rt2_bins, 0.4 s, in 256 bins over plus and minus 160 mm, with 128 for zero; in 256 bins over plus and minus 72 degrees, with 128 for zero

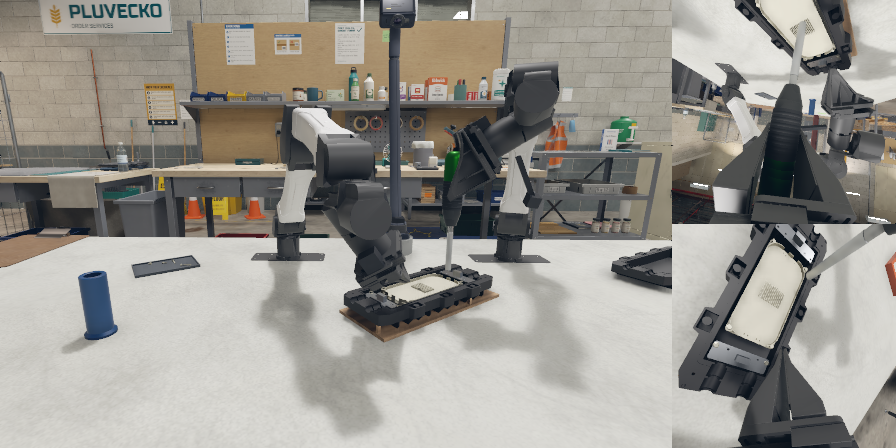R 424 -40 85, -14 57 -81, 23 81 53, 2. L 346 55 217, -12 -83 -55, 99 -17 3, 35. Camera 1019 -143 312, -97 -3 -22, -3 100 0

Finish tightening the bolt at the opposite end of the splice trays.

0 106 185 121 126 134 133 248 118 155 113 128 129 130 171
